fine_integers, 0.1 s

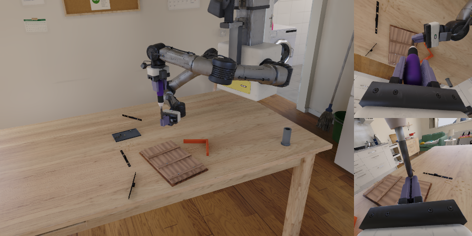R 518 -96 134, 91 41 0, 41 -91 0, 2. L 524 -95 324, 1 0 -100, -100 -2 -1, 35. Base. Camera 1201 984 763, -52 -73 -43, -80 60 -4
51830,-9586,13365,-19863,-4202,-19943,168,52424,-9492,32358,-22445,21919,-62,3452,0,0,0

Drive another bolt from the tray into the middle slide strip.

51869,-9593,13516,-19825,-4198,-19979,0,52436,-9605,31911,-22444,21919,-37,145,-2,5,3
